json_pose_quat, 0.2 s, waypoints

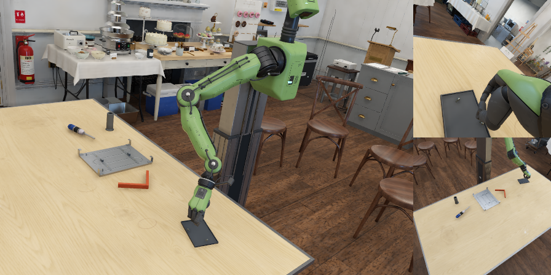R 239 -560 816, 2 -4 -100, 45 -89 5, 0, tips 18 39 106, 19 51 108, 7 45 64, -10 42 57. Base. Camera 1000 -1373 1657, -64 66 -40, 66 73 15
{"arm": {"position": [0.239, -0.560, 0.816], "rotation": [0.024, 0.973, 0.230, 0.004], "gripper": 0.000, "thumb": [0.018, 0.039, 0.106], "index": [0.019, 0.051, 0.108], "middle": [0.007, 0.045, 0.064], "ring": [-0.010, 0.042, 0.057]}, "base": [0.000, 0.000, 0.000]}

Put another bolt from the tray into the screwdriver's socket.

{"arm": {"position": [0.244, -0.562, 0.817], "rotation": [0.030, 0.972, 0.232, 0.001], "thumb": [0.019, 0.042, 0.105], "index": [0.020, 0.048, 0.106]}}
